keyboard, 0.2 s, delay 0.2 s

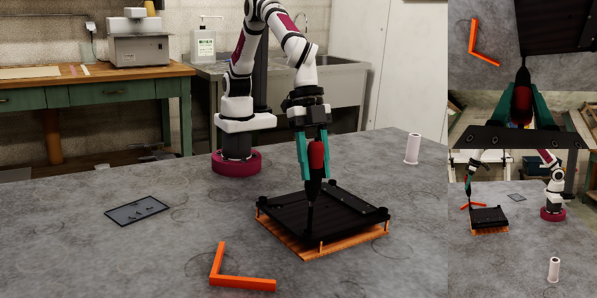R 186 330 765, 10 92 -37, 96 0 28, 34. Camera 537, 0 34 94, 100 0 0

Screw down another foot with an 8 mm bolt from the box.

> a1 r10 w2 x34
